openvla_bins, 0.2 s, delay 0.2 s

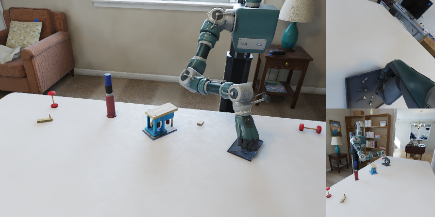R 332 155 1020, 3 80 60, 17 59 -79, 0, tips 18 37 106, 19 57 108, 6 43 74, -10 40 66, -21 39 60. Base. Camera 662, 1 -86 -51

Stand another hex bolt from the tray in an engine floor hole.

128 129 128 128 128 128 1 128 128 128 128 128 128 128 128 128 128 128 128 128 128 128 128 128 128
